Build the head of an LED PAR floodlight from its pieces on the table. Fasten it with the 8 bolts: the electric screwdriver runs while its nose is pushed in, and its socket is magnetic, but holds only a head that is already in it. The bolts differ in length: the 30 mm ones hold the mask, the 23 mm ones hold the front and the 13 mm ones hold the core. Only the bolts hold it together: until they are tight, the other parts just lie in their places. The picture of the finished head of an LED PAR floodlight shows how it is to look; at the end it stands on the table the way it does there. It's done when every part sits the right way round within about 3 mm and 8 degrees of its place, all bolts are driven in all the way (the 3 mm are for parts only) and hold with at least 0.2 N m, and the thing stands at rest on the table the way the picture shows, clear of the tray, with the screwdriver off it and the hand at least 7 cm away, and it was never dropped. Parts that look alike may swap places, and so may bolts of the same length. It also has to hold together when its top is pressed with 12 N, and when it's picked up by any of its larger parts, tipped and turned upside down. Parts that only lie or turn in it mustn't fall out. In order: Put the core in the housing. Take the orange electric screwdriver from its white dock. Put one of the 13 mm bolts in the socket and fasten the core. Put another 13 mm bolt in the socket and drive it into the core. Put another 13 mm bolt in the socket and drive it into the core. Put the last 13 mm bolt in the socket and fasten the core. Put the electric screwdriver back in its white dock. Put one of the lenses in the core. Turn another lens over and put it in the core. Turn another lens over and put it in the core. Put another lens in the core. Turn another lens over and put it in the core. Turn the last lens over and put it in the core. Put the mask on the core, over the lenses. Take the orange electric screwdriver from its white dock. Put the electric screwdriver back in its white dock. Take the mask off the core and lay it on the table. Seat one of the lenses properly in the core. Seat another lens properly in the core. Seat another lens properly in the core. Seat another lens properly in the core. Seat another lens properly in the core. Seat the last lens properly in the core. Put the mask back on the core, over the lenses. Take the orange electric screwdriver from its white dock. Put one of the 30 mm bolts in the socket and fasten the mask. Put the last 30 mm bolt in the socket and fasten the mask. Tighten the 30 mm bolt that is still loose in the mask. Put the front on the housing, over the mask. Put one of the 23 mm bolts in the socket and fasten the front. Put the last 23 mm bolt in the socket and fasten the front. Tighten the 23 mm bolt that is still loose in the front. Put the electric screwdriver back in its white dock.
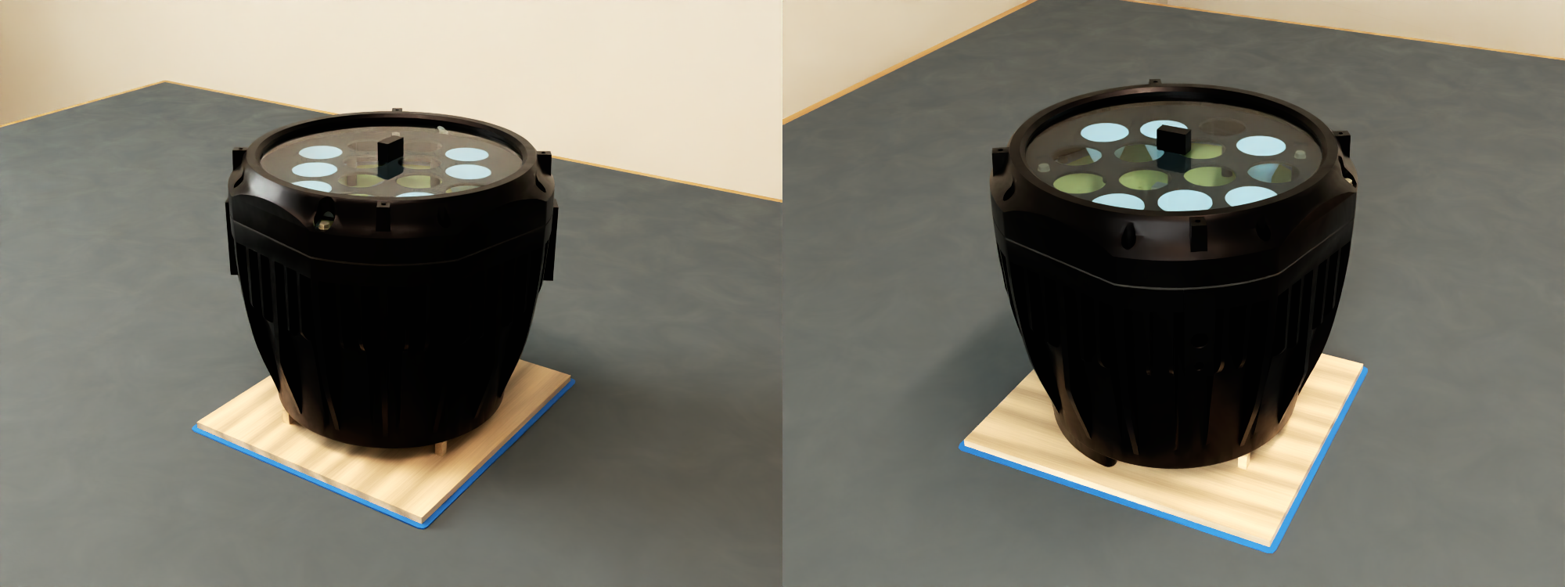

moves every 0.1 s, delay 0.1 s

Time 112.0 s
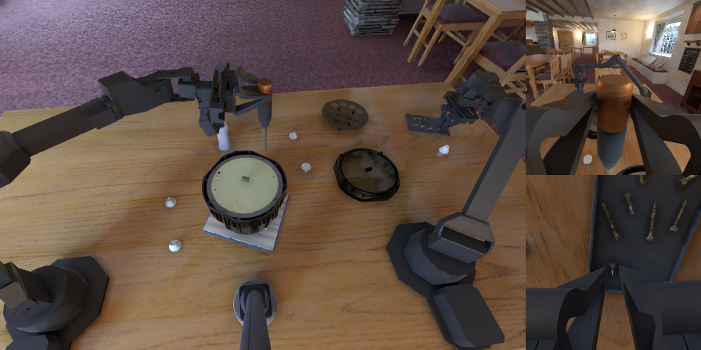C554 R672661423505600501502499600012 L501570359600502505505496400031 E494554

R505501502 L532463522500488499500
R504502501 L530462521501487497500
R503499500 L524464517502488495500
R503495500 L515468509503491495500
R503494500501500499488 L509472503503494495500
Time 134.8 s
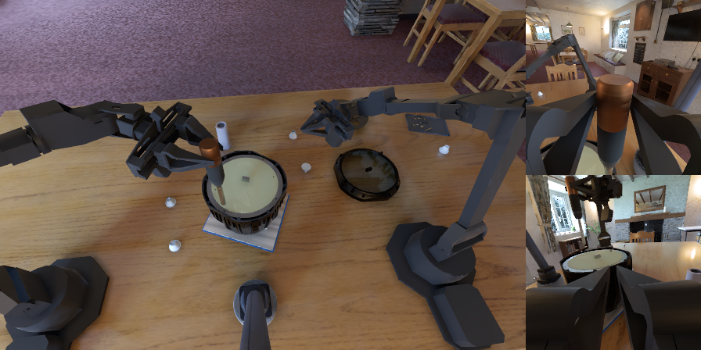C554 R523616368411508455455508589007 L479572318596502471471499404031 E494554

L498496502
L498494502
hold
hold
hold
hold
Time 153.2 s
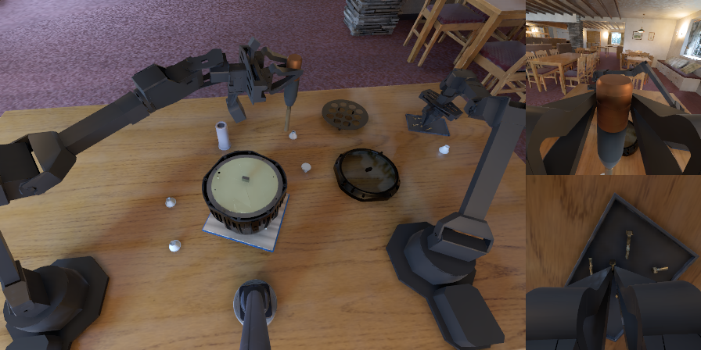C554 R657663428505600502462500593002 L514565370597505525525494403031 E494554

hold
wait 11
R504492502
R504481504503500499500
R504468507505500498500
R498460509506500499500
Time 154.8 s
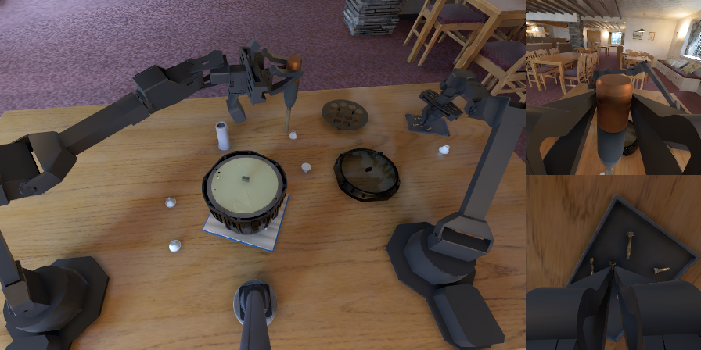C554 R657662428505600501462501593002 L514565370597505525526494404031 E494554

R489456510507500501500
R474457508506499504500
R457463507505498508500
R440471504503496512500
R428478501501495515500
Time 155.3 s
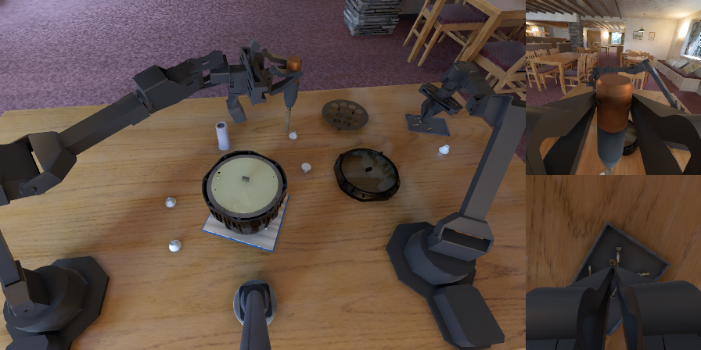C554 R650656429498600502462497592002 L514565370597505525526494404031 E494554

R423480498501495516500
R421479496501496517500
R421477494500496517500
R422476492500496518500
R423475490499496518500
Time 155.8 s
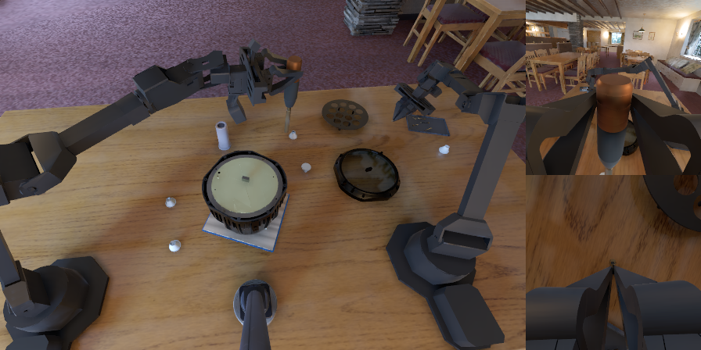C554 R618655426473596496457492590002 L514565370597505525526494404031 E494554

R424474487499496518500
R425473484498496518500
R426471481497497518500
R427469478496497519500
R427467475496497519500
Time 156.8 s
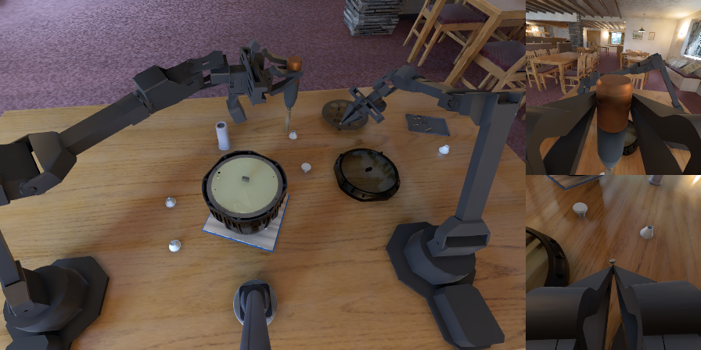C554 R563645407434571476455488588002 L514566370597505525526494404031 E494554

R436459459491497520500
R440458458490498520500
R442459456489498520500
R442461453489497520500
R441465450488497521500
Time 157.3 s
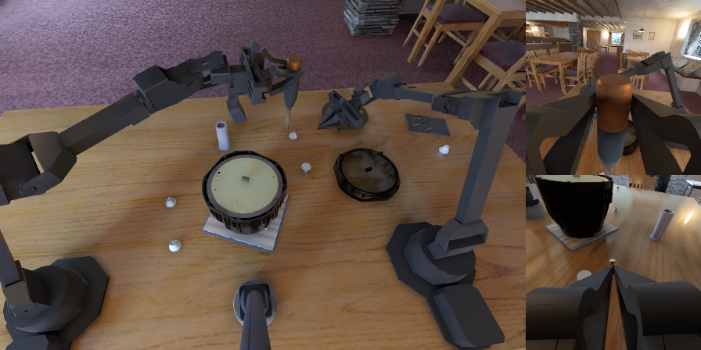C554 R540635390420547463454491589002 L514566370597505525526494404031 E494554

R442475448486498520500
R444483448484500519500
R449482451486501517500
R456477456489502515500
R465474466492502511500
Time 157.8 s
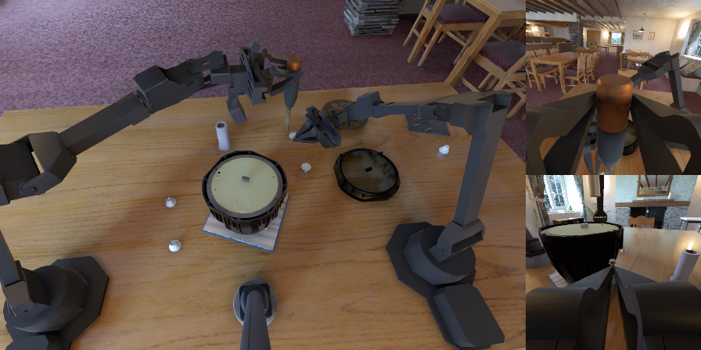C554 R518631371413518455454500589002 L514566370597505525526494404031 E494554

R475471477495502508500 L498481494
R485470487 L498481494502500497500
R493471494500502504500
R497474497
R499477498
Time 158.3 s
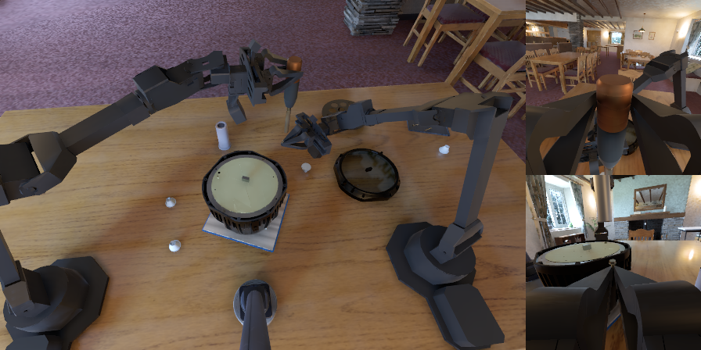C554 R510625363411509456456504590002 L514566370597505526526494404031 E494554

hold
hold
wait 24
R499483499
R501477501
R503471503
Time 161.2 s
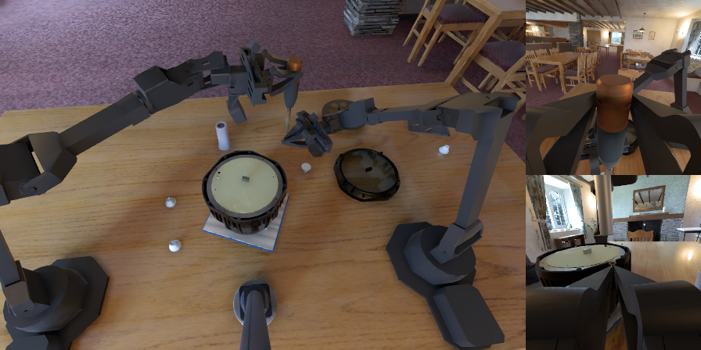C554 R510624363411509456456505590002 L515566370597505526526494404031 E494554

R505468503
R506468504
R505471504
R503474503
R502476503
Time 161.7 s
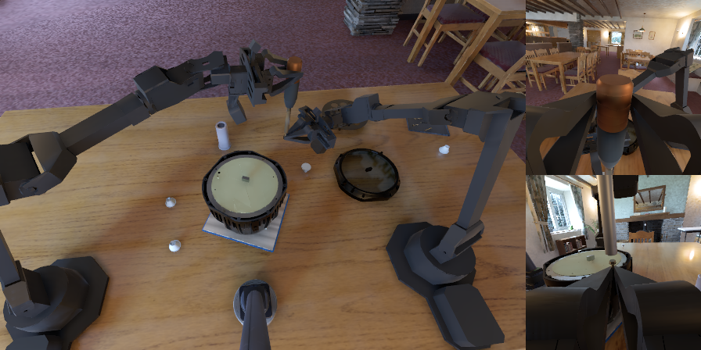C554 R512619363411508456456506590002 L515566370597505525526494404031 E494554

R501477502
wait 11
R501480503
R503481503
R504482502
R506482502 L498483495
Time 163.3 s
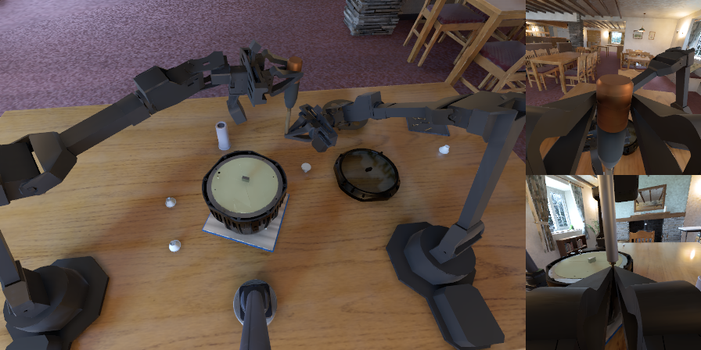C554 R512618363411509455456506589002 L515566370597505525526494404031 E494554

R506482502 L498486495501500498500
L499489496
R504482502 L499491496501500499500
R500480502 L499491497
R497479502
R495479501
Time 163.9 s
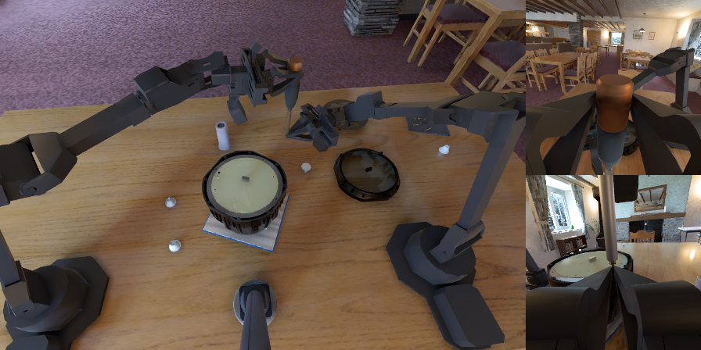C554 R513618363411509455456506589002 L515566370597505525526494404031 E494554

R493480501
R492484501
R492487500
R491488500
R490487499
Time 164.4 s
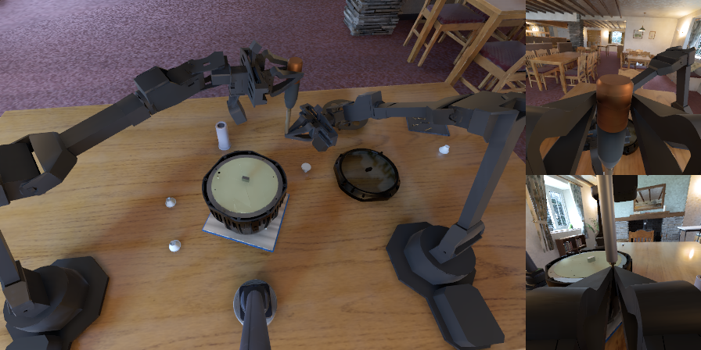C554 R512618363411510456457506590002 L515566370596505526526495404031 E494554

hold
R492487497 L500490495
R496489497
R499490497
R500488497
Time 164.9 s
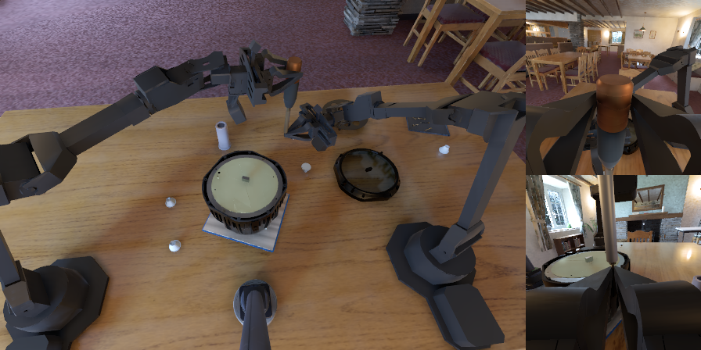C554 R512618364410510457457504590002 L514566371596506526526495404031 E494554

R501486497
R501486498
hold
hold
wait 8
R500485499501500503509
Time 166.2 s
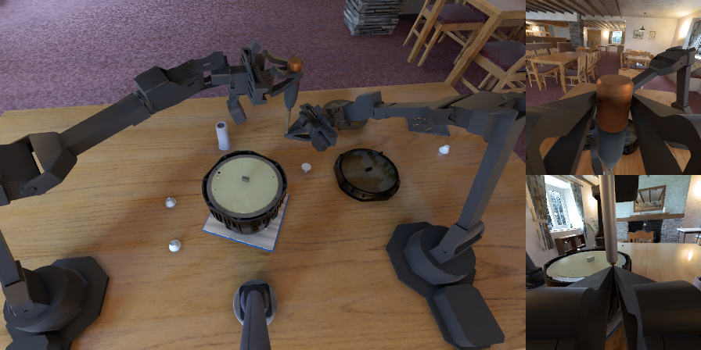C554 R512618363411509456456504590002 L515566370596505526526494404031 E494554

R500481500
R500476501
R500474502
R501472502
R501471503
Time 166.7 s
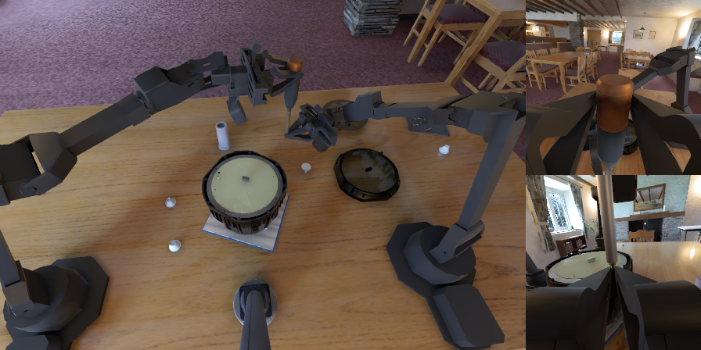C554 R512617363411509456456508590003 L515566370596505526526494404031 E494554

R501471503505500505509
R501472503
R501472503505501505500
hold
hold
hold
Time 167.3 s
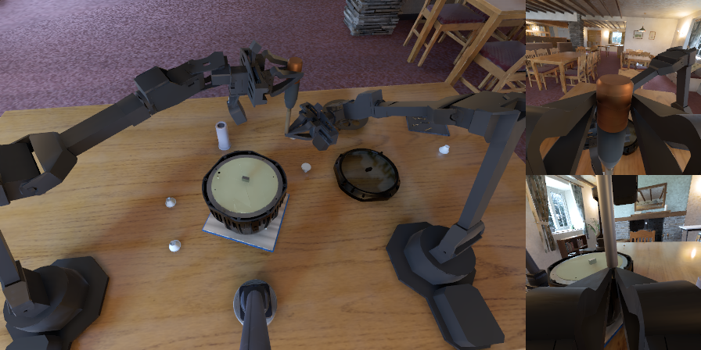C554 R512616363411510455456507589003 L515566370596505526526494404031 E494554

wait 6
R501472503 L500494497501501499500
R500468503505501506500 L501500498500501500500
R500465503505501507500 L501507499500501502500
R500461503505501508500 L502513501499501503500
R500458503506501509500 L503519502498501504500
R500455503506501510500 L504524504498501505500
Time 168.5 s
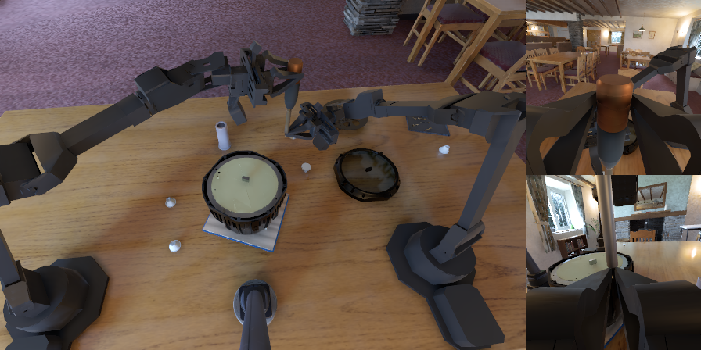C554 R512616363411510455456508589003 L515567370597506525526494404031 E494554

R500454503 L503524504
R500454503506502511500
hold
hold
L503523503
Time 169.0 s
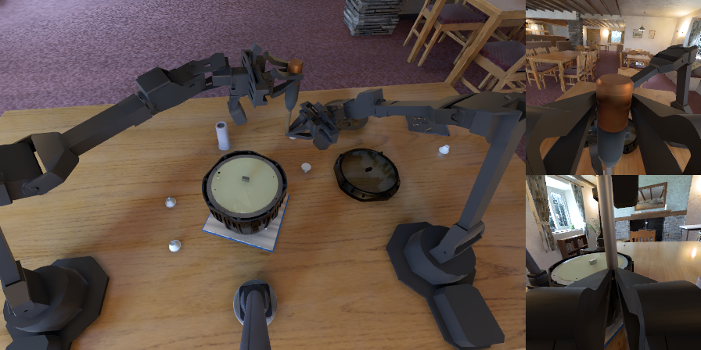C554 R512616363411510455456507589003 L515567370597506525526494404031 E494554

hold
R500491501502500502500 L496482497502500497500
hold
hold
hold
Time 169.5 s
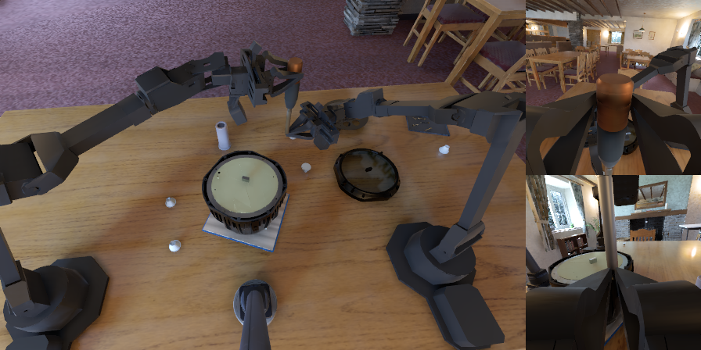C554 R513616363411511455456507589003 L515567371597505525526493404031 E494554

L497484496
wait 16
R499489501501501503514
R499489501501501503505
hold
L496482498
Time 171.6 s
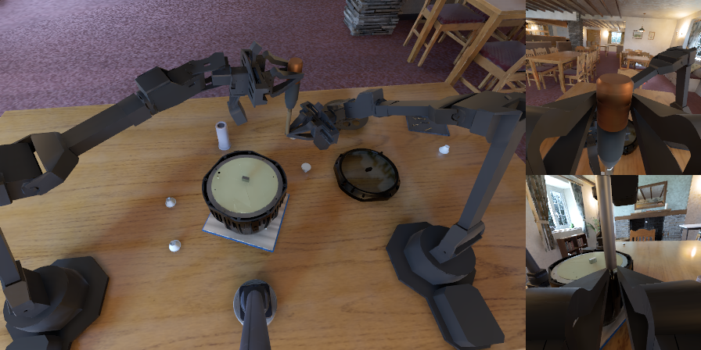C554 R513616363411511455456507589007 L515567370597505525525493403031 E494554

L496478498502500497500
R499491500 L496476498
R499495500 L497476498
R501498500
R502500501501500502500 L496476499
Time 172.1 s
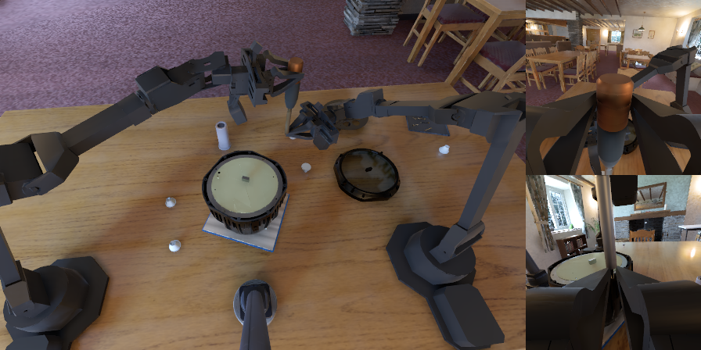C554 R512616364411510456456507590005 L515566370597506525525494403031 E494554

R505501503
R509500505
R514495509 L496477498
R518487511503500502500
R520483513
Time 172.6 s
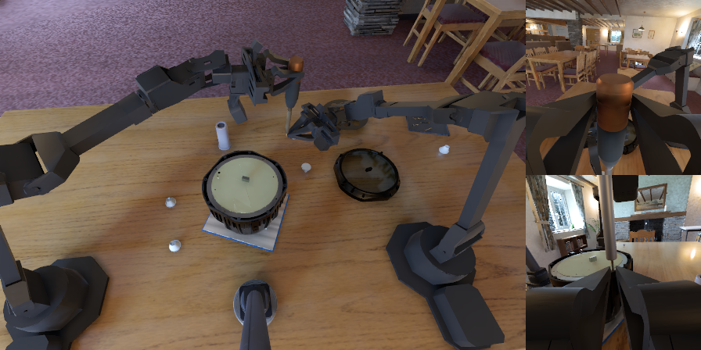C554 R515617364411510455456507589005 L515566370597506525525493403031 E494554

R521482513
R519482512 L495475492503501496500
R516483510 L493472482504503496500
R511483507 L492472468504507496500
R507484505 L490471452504512497500
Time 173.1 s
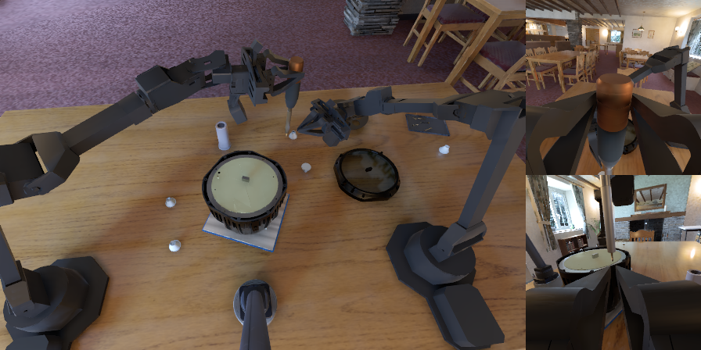C554 R522617368411509455455507589005 L515567369597507523524494403031 E494554

L490467439504516496500
L490467431504518496500
R501485502504501502500 L487470427503519495500
L483472423503520494500
L480473425503520492500
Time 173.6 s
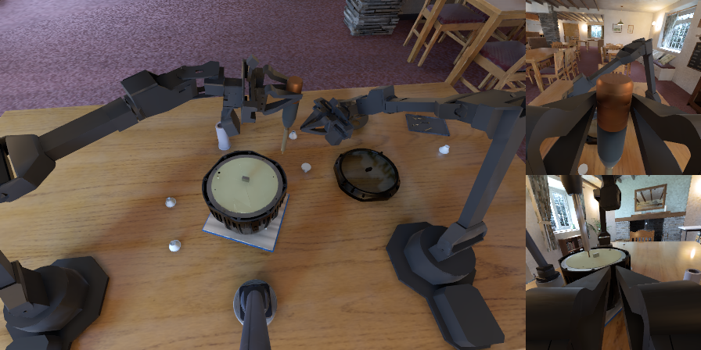C554 R523616369411509455455507589005 L514567352599508506506496400031 E494554

R501485502 L479476431503519492500
L481480444502515492500
L484486458502510493500
L488488472
L491489481502503494500
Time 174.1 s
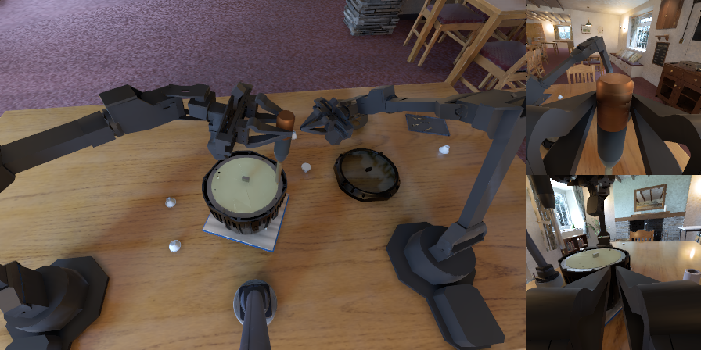C554 R523616369411510455455507589005 L509569329598505482482497402031 E494554

L493486487
L494483489
hold
hold
hold
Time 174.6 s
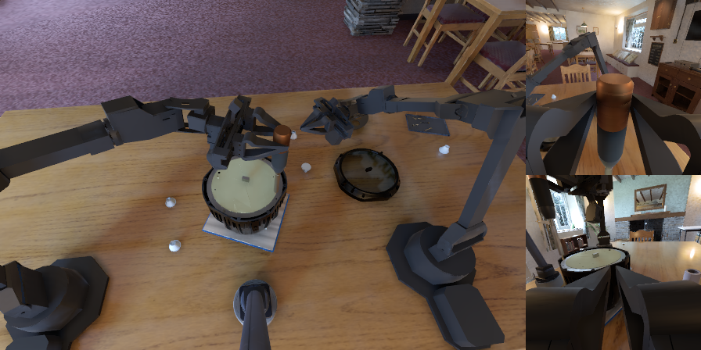C554 R523616369411510455455507589005 L508573327598504481481497402031 E494554

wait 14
L494476492
L495480492
L495484491
L496489491
L497492491
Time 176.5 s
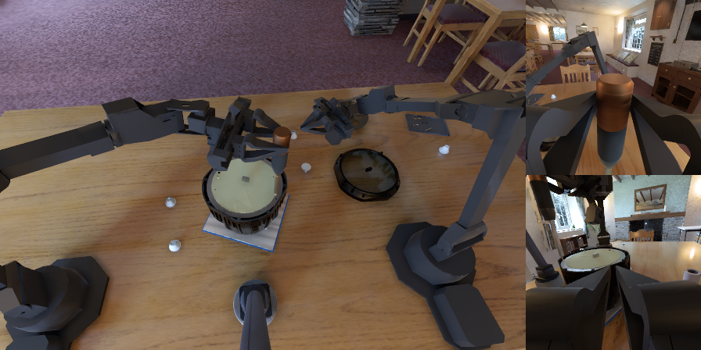C554 R523616369411510455455507589005 L508574327598504481481498402031 E494554

L497494494
L497495498
L497496500
L497496502
L498494503
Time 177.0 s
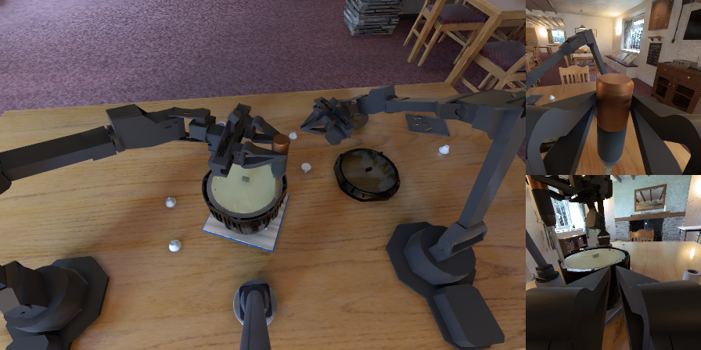C554 R523616369411510455455507589005 L508576326598502480480499402031 E494554

L499491505
L498488502
L496486499
L496485496
L497484493
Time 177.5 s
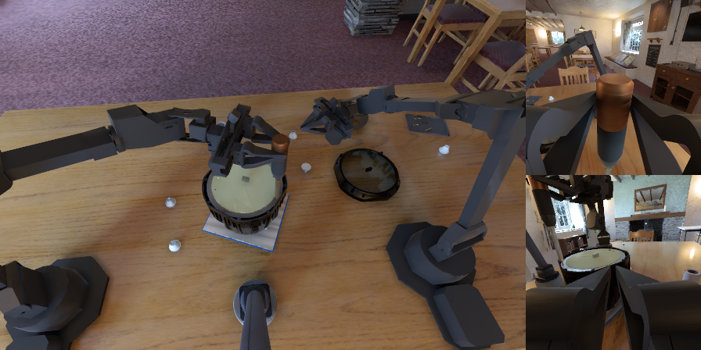C554 R523616369411510455455507589005 L508577326598502480480498402031 E494554

L500484493
L503485495
L502484499
L500484501
L497481500
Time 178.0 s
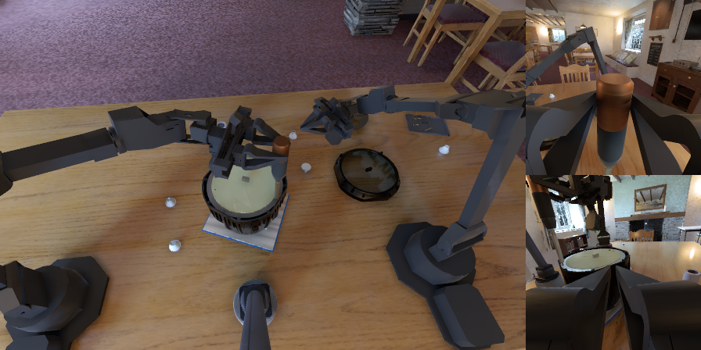C554 R523616369411510455455506589005 L508578326598503481481498402031 E494554

L493478498
L492477498
hold
hold
hold
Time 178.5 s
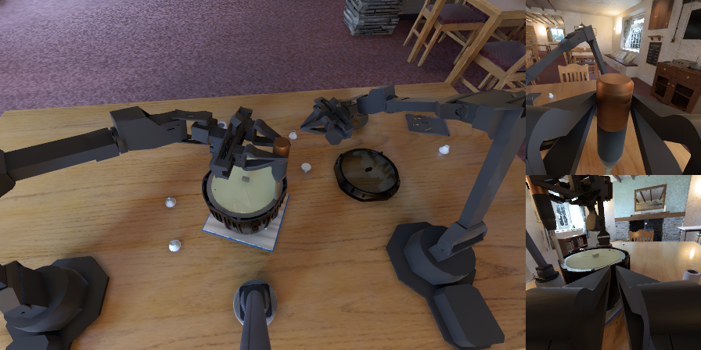C554 R523616369411510455455506589005 L508578326598503480480498402031 E494554

hold
hold
hold
hold
hold
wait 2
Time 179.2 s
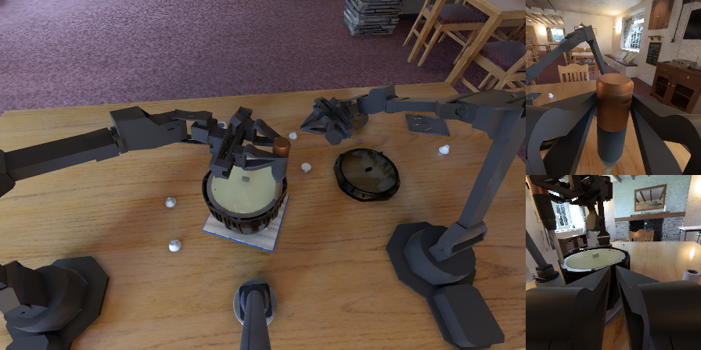C554 R523616369411510455456506589005 L508578326598503480480498402031 E494554

hold
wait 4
R501486502503500502507
R502491505505500502500 L494480498
R505498511508499501500 L495484500
R511505521515499500500 L497490501501500497500
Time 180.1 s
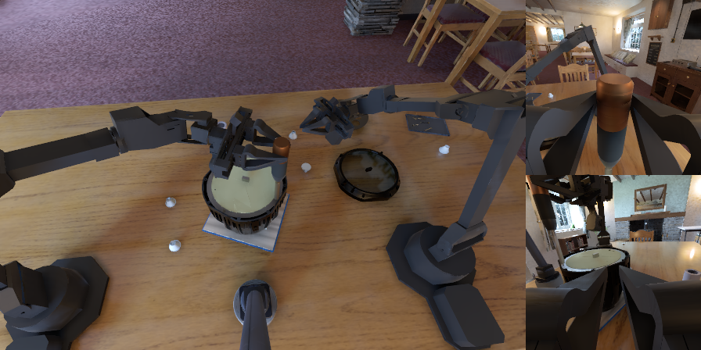C554 R523616369411510455455506589012 L508578326598503480480498402031 E494554

R518512533522498498500 L498497501501500498500
R527517544529496496500 L499504502500500500500
R534520553535494495500 L500511503500499502500
R541522558537493493500 L502518503500500504500
R546523559537492492500 L502524503500500505500
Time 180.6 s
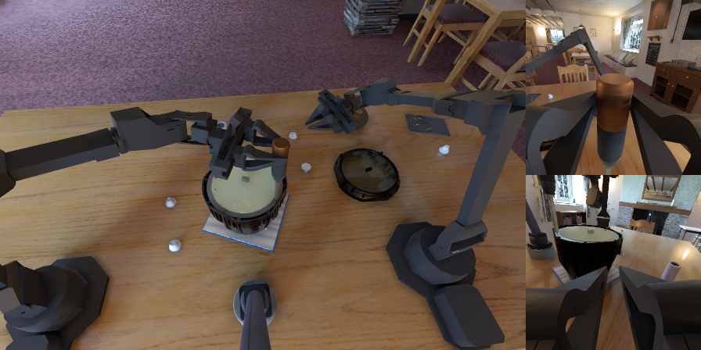C554 R531624382415529456450479584012 L508579326598503480480498402031 E494554

R549523558535492490500 L502525503500500505500
R552521556533492490500 L502525503
R554519554531491489500
R556517552529491488500 L503525503
R559515550528491487500 L503524502
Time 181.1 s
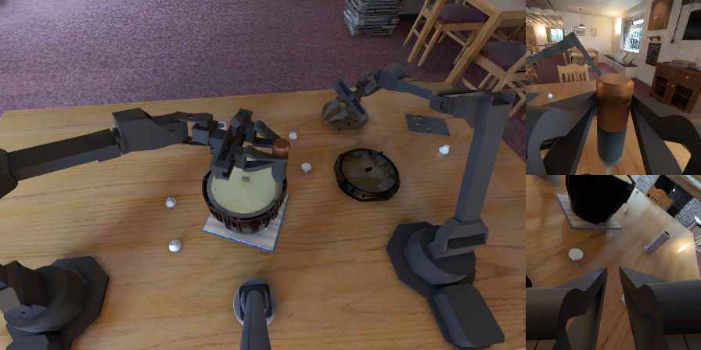C554 R548634400425555464437456564012 L508580327598503480480498402031 E494554

R561512549526491486500
R564510547525491486500
R567508545523491485500
R569506543522491485500
R570504541520491484500
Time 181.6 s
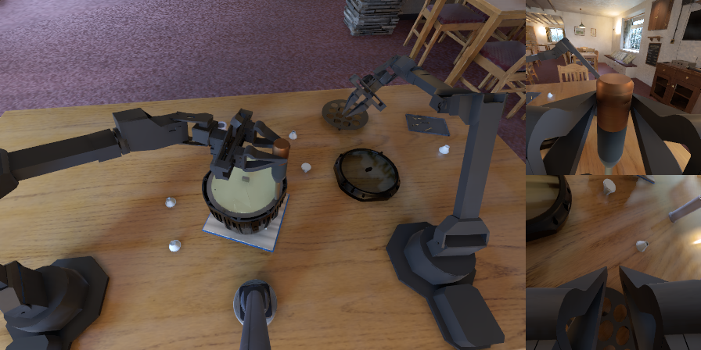C554 R572642418441577477422452539012 L508580327598503480480497402031 E494554

R572502538519491483500
R573500535518491483500
R574498532517491482500
R575496530516492482500
R576494528514492481500 L502522501
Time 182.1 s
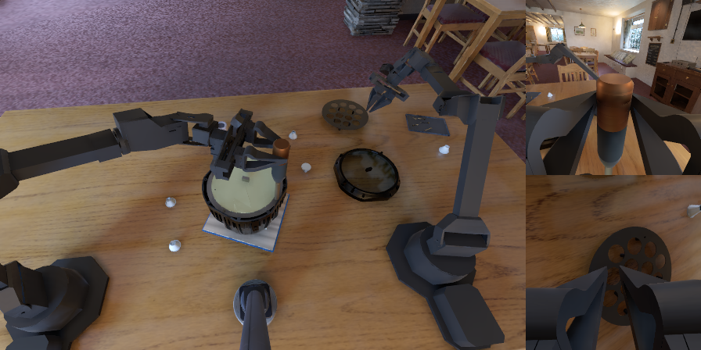C554 R599647431462592490408464517012 L508580327598503480480497402031 E494554

R578492526513493481500
R579490523511493480500
R578488519510493480500
R573490515508493481500
R566493511507494482500
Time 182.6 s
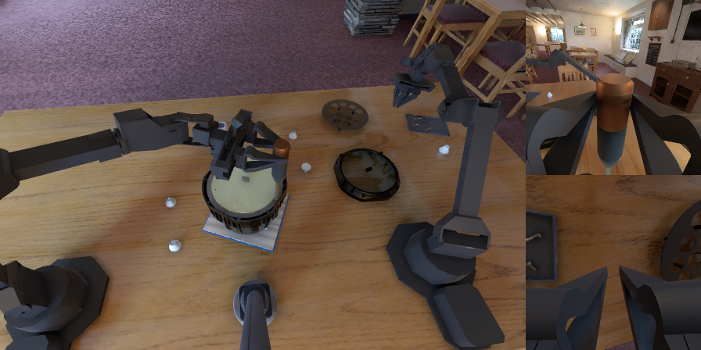C554 R628648440487599501401487503012 L508580327598503480480497402031 E494554

R554500508505496486500
R540507506503497490500 L501521501
R527513504501498494500
R516517502500499496500
R510514502500499498500
